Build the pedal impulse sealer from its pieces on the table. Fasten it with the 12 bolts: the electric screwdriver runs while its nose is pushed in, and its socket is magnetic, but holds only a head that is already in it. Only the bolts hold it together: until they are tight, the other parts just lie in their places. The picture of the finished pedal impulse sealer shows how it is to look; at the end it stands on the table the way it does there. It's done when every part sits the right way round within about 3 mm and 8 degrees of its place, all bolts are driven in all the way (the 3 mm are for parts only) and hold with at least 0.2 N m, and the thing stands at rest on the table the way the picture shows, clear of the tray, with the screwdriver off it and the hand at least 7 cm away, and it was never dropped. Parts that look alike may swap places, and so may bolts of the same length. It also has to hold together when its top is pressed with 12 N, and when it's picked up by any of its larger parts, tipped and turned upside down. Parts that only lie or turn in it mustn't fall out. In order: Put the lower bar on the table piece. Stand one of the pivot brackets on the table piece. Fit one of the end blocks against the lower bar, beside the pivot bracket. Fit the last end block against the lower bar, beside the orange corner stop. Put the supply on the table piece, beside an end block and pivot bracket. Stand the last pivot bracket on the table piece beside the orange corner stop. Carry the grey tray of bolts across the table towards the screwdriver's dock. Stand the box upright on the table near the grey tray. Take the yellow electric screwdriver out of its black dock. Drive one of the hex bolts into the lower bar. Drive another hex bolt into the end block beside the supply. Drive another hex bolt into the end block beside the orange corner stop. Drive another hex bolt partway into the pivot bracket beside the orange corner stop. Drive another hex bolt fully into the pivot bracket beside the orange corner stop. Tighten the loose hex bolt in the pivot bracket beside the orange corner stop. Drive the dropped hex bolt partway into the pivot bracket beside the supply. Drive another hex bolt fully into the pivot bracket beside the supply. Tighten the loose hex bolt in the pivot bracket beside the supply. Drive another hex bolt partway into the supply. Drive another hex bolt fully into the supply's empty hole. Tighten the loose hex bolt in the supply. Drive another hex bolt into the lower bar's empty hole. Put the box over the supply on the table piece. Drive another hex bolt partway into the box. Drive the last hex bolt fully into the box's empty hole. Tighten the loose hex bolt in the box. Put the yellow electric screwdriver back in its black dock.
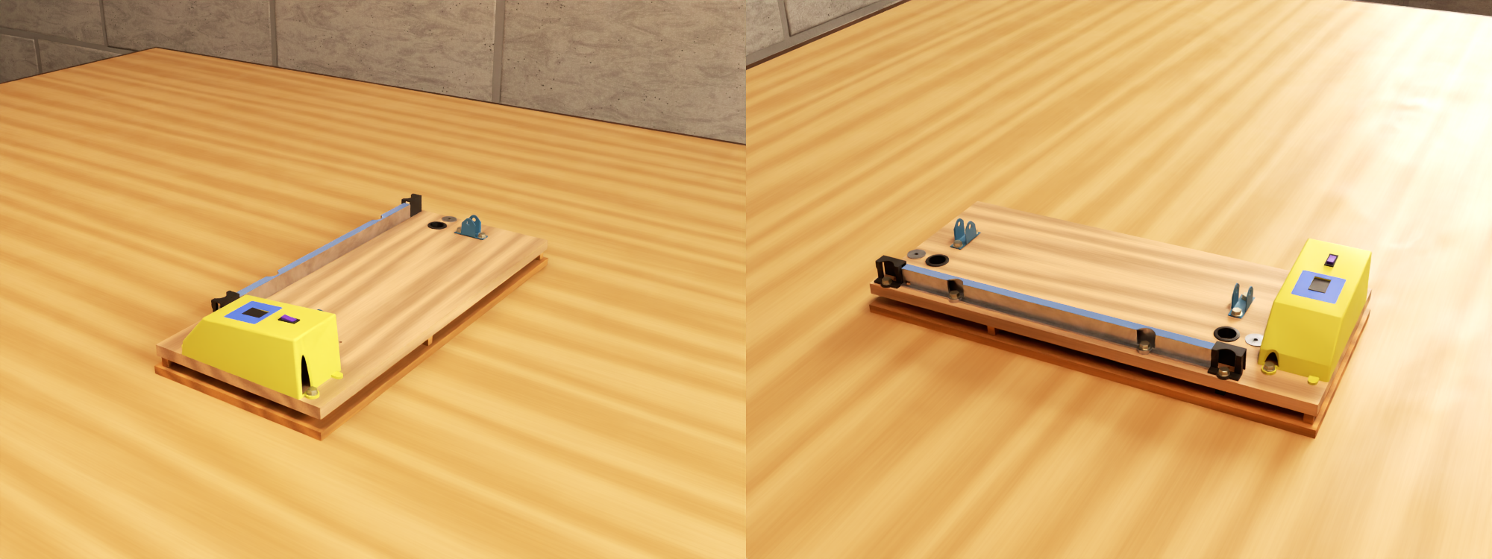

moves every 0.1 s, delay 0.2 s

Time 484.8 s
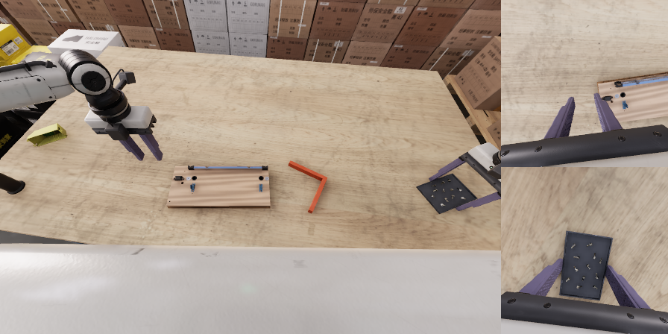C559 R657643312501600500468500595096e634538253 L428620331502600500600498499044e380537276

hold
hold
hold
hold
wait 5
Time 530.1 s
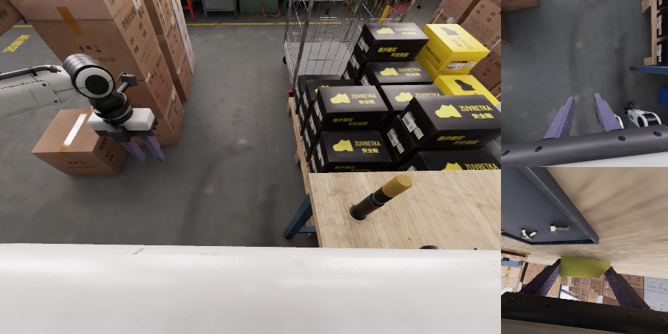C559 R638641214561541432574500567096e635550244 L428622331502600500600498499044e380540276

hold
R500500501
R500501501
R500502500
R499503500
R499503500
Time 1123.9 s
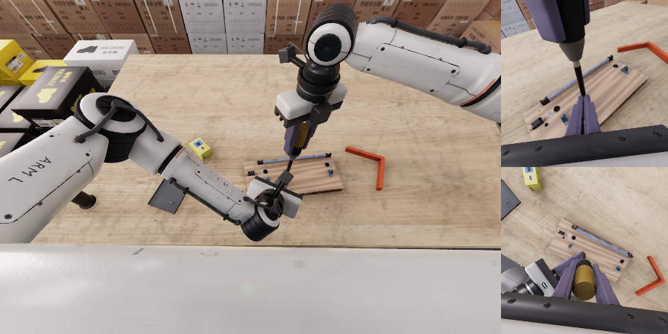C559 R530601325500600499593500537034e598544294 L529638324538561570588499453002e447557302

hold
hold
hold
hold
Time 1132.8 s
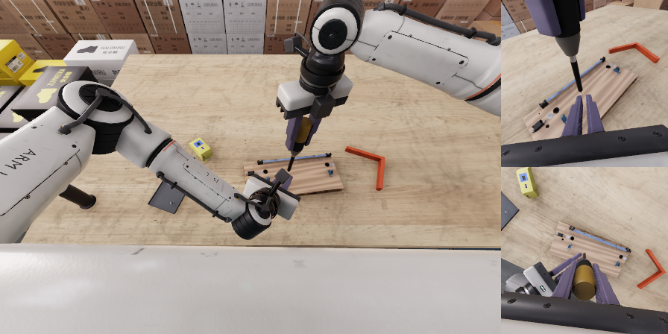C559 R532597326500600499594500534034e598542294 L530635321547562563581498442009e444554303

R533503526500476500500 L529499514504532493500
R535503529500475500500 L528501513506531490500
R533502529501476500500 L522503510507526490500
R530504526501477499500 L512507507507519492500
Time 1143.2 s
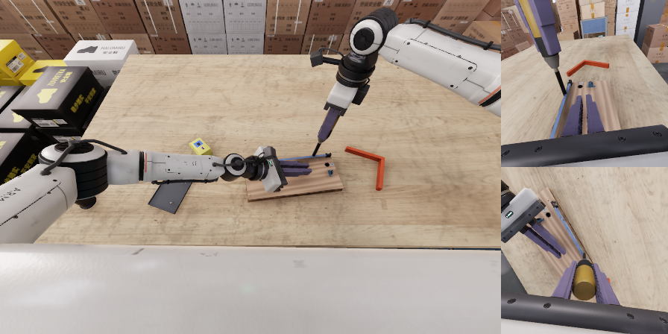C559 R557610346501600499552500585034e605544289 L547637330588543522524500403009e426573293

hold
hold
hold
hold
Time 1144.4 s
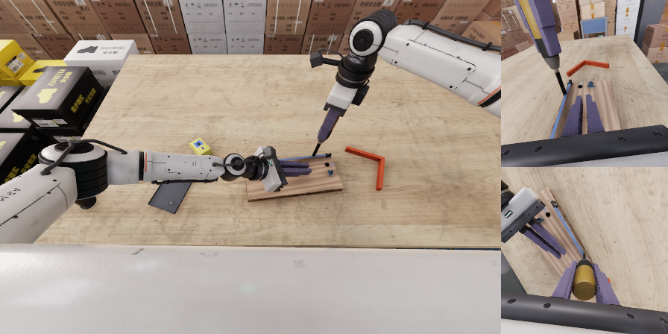C559 R557610346501600499552500585034e605545289 L547637330588543522524500403009e426573293

hold
hold
hold
hold
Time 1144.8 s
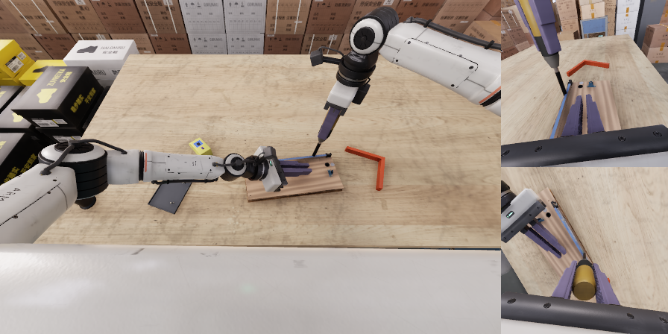C559 R557609346501600499552500585034e605544289 L547637330588543522524500403009e426573293

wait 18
L500497500
L500492500
L500495501
L500502501
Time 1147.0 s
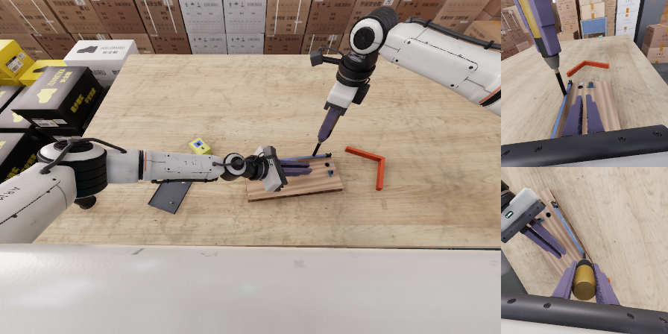C559 R557609346501600499552500585034e605544289 L547636330588543522524500403009e426573293

L500510500
L500516500
L500514500
L500509499
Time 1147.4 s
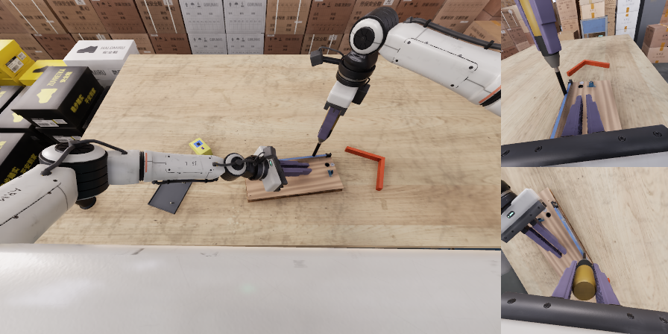C559 R557609346501600499552500585034e605544289 L547638330588543521524500403009e427574293

L500504500
R501497501
R501493501
R500488500
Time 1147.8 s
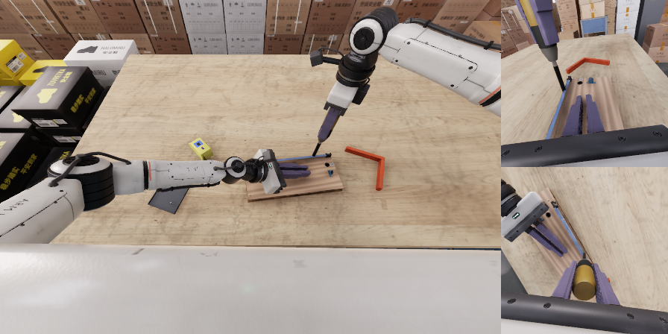C559 R557609346501600499552500585034e605544289 L547641331588542522524500403009e427579289

R500486500
R500486500 L499502499
R500483500e500490501 L499499499
R500478500 L499496500
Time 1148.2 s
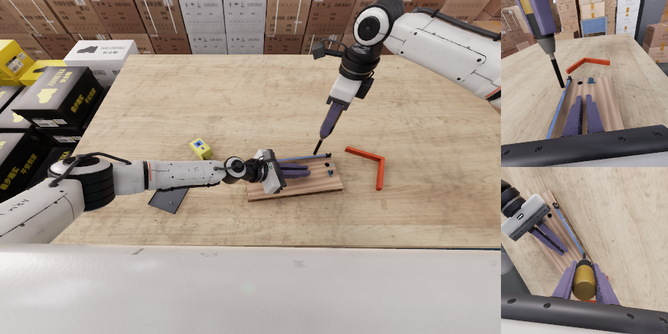C559 R557605346501600500552500585034e605543289 L548641331588542522524500403009e427579289

R500478499 L500494500
R500483499 L500495500
R500489500
hold
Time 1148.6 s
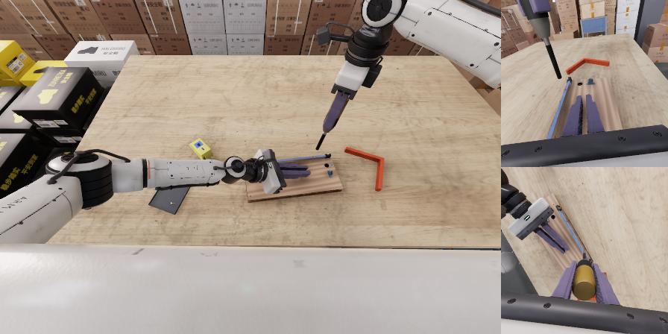C559 R557597346501600500552500585034e606540290 L547640330588543522524500403009e427578290

hold
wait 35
L500498500
L500494500
L500490500
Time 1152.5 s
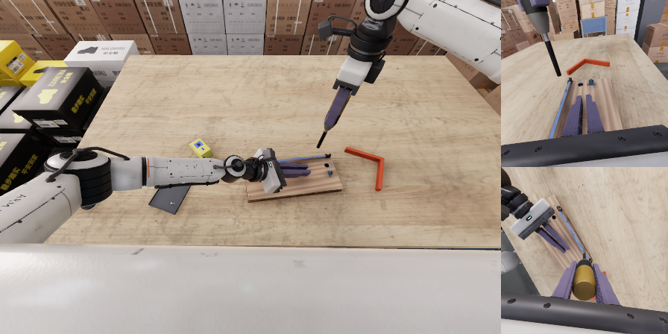C559 R557596346501600499552500585034e605539290 L547640331588543522524500403009e427577291

L500483500
L497479500501501502500
L489482503503503507500
L478488506506506513522
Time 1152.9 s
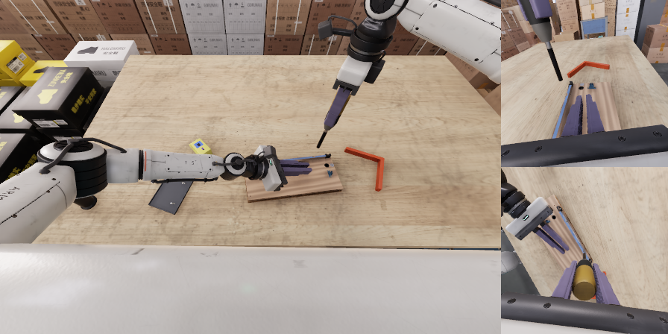C559 R557596346501600499552500585034e605539290 L547635330588543522524500403009e426571294

L465494510508509519500
L456499514509511522540
L452501515509512521540
L450501515508512520522
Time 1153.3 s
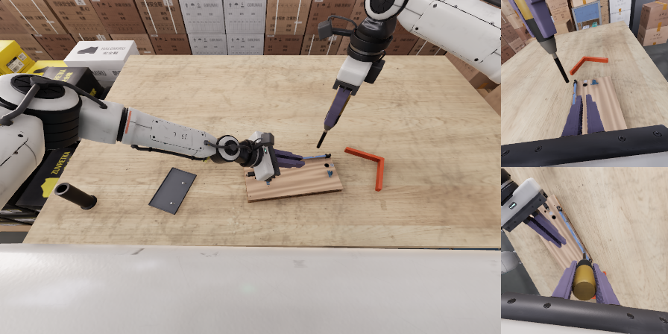C559 R557596346501600499552500585034e605539290 L538629333580557519515512402015e427546304

L449501515506512519500
L450500515505512518500
L449500516505513518500
L448500516504514518500
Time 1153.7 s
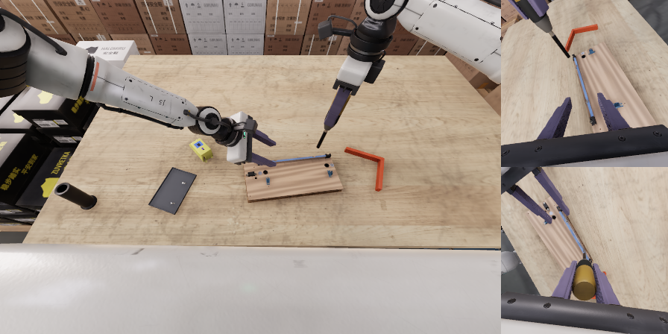C559 R557596346501600499552500585034e605539290 L516629340563576514492525404058e425527304

L448500515503514517500e485497495
Re500498500 L448500515502514517500e482506495
L448499516502515518500e484510496
L447499515501517519500e489512498
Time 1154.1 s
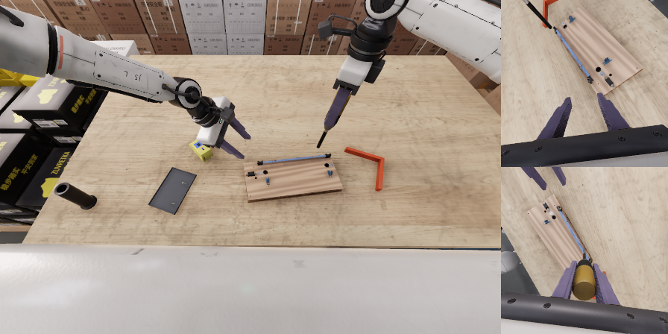C559 R557595346501600499552500585034e605538290 L493628347543590509465526410058e420521302

L448500514500518520500e497511500
L451501513499518519500e504510502
L461504509498516516500
L473506507498513513500
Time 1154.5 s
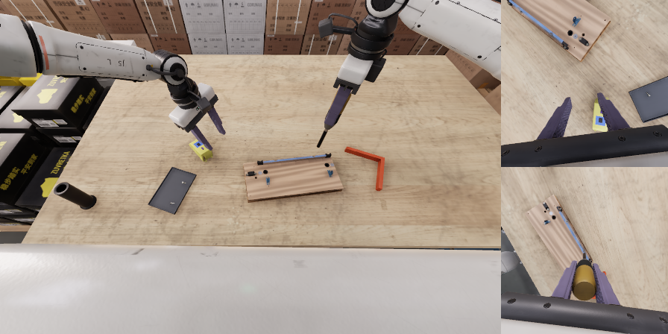C559 R557595346501600500552500585034e606538290 L470627354518598503438514423058e415525301

L486507504499507508500
L495507501500502503500
hold
R500499500 L500501500500500500500
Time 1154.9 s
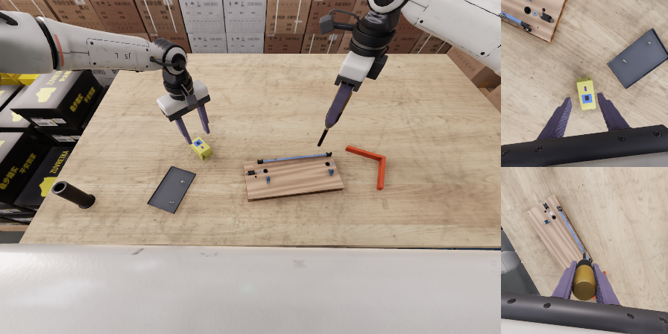C559 R557593346501600499552500585034e605537290 L457628358499600498423498436058e418527303

hold
hold
hold
hold
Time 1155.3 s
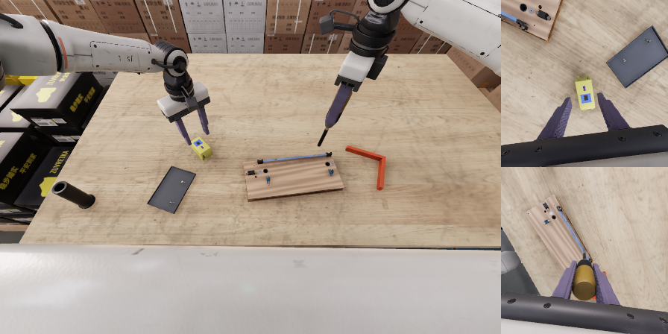C559 R557593346501600499552500585034e605537290 L457629358499600498423498436058e419528303

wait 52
L500501500
L499505500
L498510500e497511500
L498515500500499500500
L497518500
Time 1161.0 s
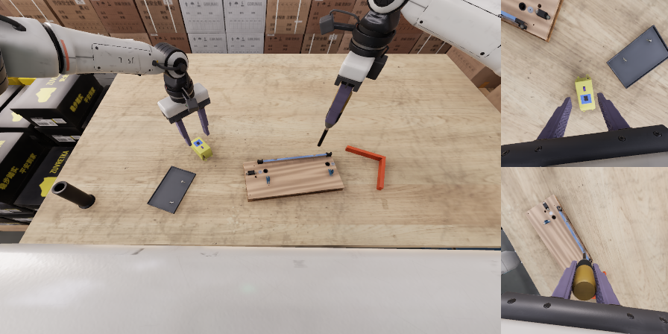C559 R557594346501600499552500585034e605537290 L457631358499600498423498436058e419529303

L499520499
L499517500
L500515500
L500511499
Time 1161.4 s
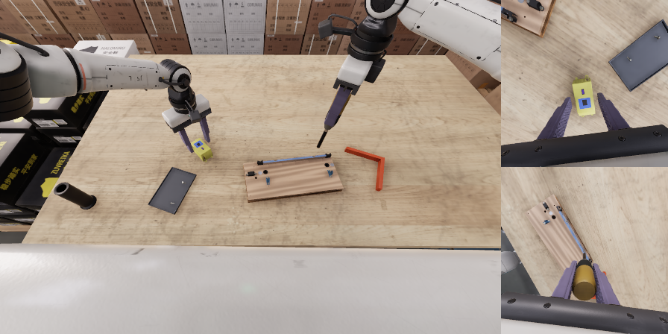C559 R557595346501600499552500585034e605538290 L456640358499600498424498436058e419536303

L500506500
L500503500
hold
L500500500
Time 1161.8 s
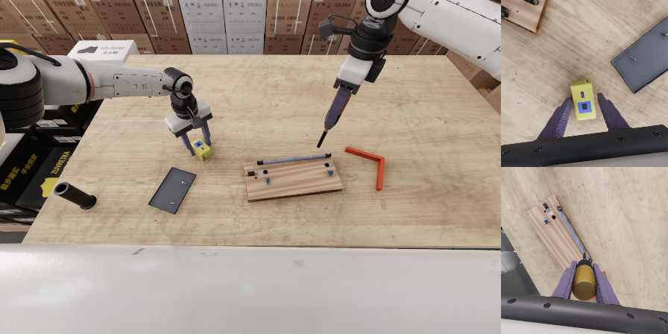C559 R557595346501600499552500585034e606538290 L456644358499600498423498436058e421540303

L499500501500500500495
hold
hold
hold
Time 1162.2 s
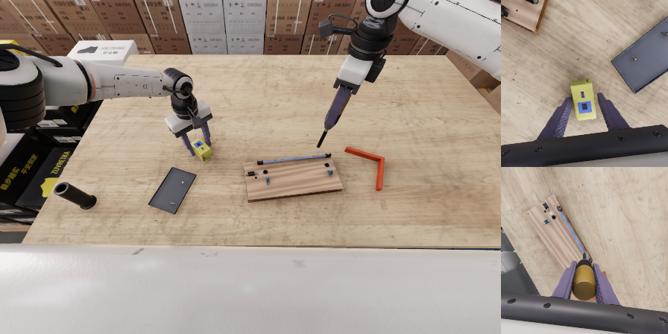C559 R557595346501600499552500585034e606538290 L456645358499600498423498436058e421540303

hold
L500500500500500500495
hold
L500500499500500500495
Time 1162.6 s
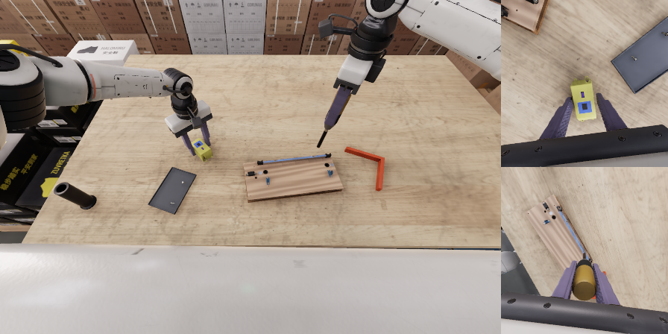C559 R557595346501600499552500585034e606538290 L456645358499600498423498436048e421540303

hold
L500499500500500500495
hold
hold
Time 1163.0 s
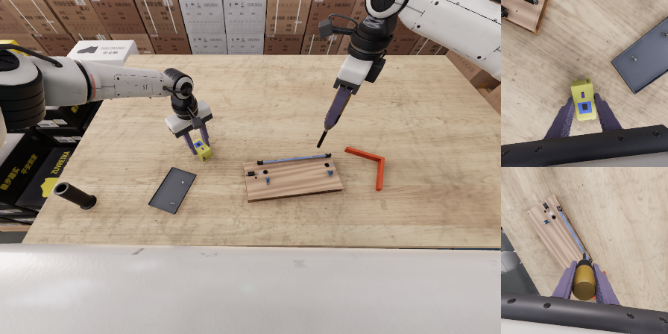C559 R557595346501600499552500585034e606538290 L456645358499600498423498436042e421540303

L500500500
L500500500501500500495
hold
L499500500500500500500
hold
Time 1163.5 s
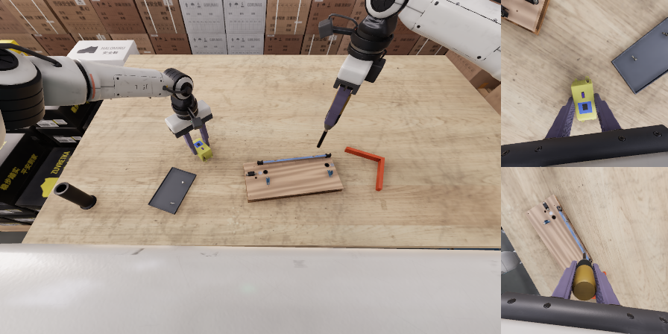C559 R557595346501600499552500585034e606538290 L456645358499600499423498436042e421540303

hold
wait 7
L501498500
L501494500
L503488498500501500500
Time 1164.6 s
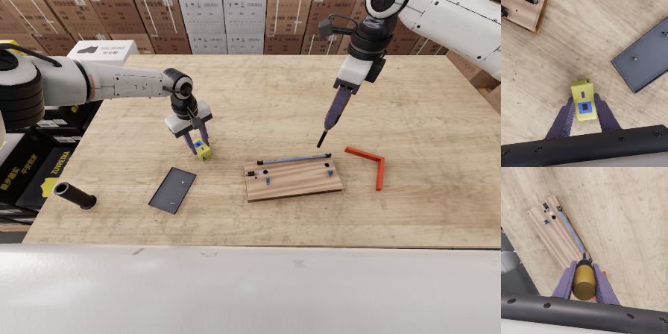C559 R557595346501600499552500585034e606538290 L456645358499600499423498436042e421540303

L508481493500504500500
L517479487500507500500
L526481480499510500500
L532487475499513500500
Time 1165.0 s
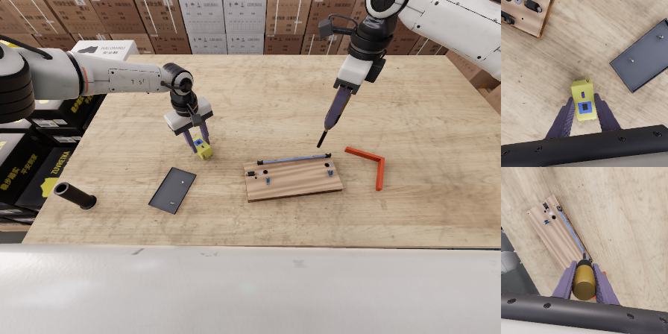C559 R557595346501600499552500585034e606538290 L458639356499600499422498438042e419536303

L537493472500513500500
L540496471500512500500
L540496470499512500500
L540495470500512500500e522492504
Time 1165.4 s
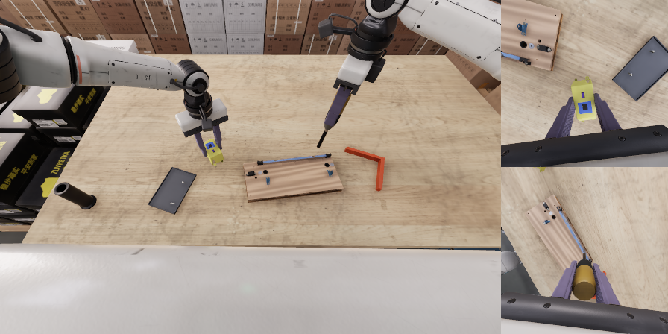C559 R557595346501600499552500585034e606538290 L472633346498600499412498453042e421530304

L540494470500512500500
L538493471499512500500
L536494474499513499500
L530498479500512499500
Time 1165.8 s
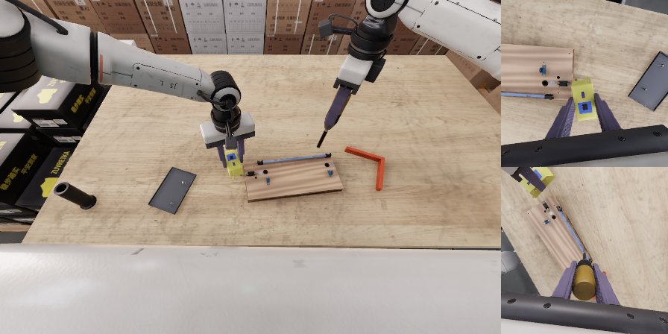C559 R557595346501600499552500585034e605538290 L490631333498600500405498470042e431526305

L520505485500508500500
L511508492500505500500
L504508497500502499500
L500506499
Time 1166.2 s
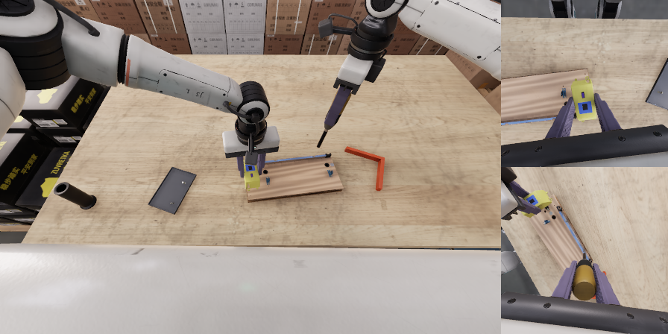C559 R557595346501600499552500585034e605538290 L503631323498600500401498486042e440527306

hold
hold
L500500500
hold
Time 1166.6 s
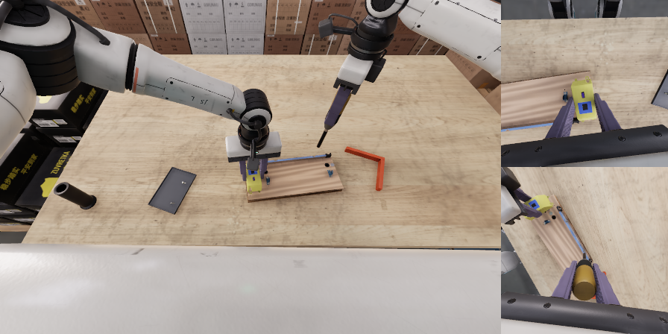C559 R557595346501600499552500585034e606538290 L504633322498600500401498488042e440528306

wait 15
L500501500
L500503500
L500505500
L499508499
L499510499
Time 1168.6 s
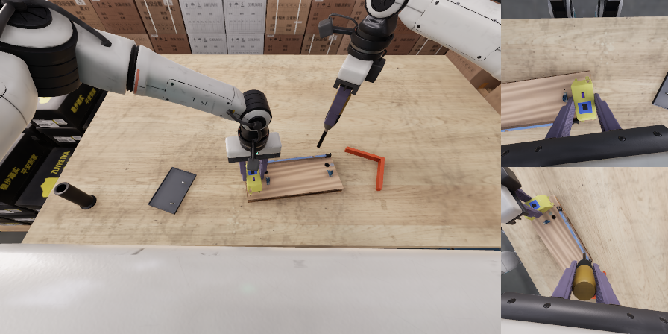C559 R557595346501600499552500585034e606538290 L504634322498600500401498488042e441529306

L499509500
L500506501
L500504500e505500500
Re500500500 L500503499
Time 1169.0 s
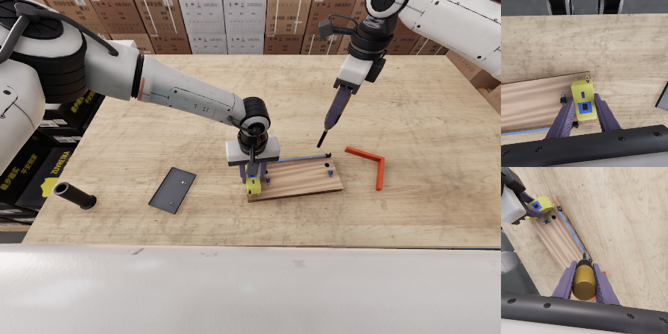C559 R557595346501600499552500585034e606538290 L503638322498600500401498488042e441531306

hold
L500500500500500500500
hold
hold
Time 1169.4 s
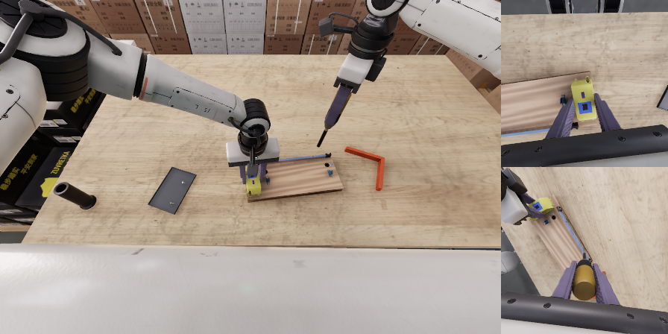C559 R557595346501600499552500585034e606537290 L503639322498600500401498488042e442530306

L500500500500500500516
hold
hold
hold
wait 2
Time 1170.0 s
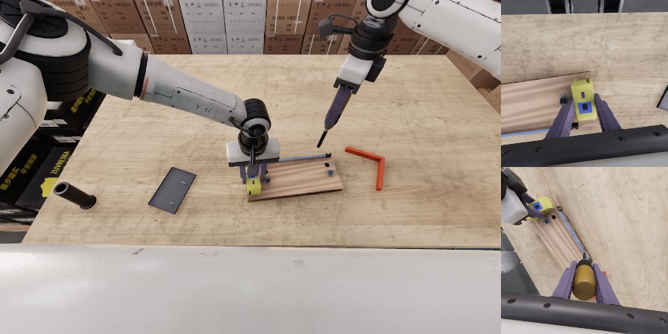C559 R557595346501600499552500585034e605538290 L503639322498600500401498488052e443530306

hold
L500497500
L500492500
L500487500
L500483500
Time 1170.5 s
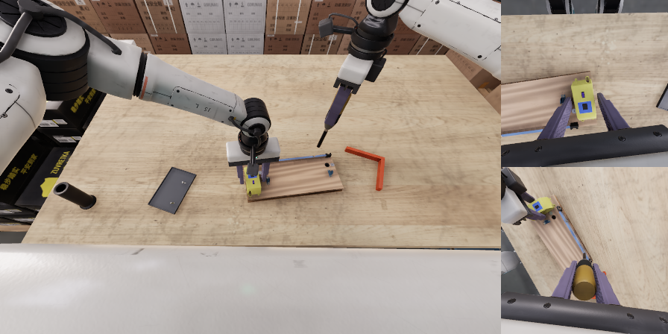C559 R557595346501600499552500585034e606538290 L503638322498600500401498488058e442530306

L500481500
L500482499
L500486500
L500491500
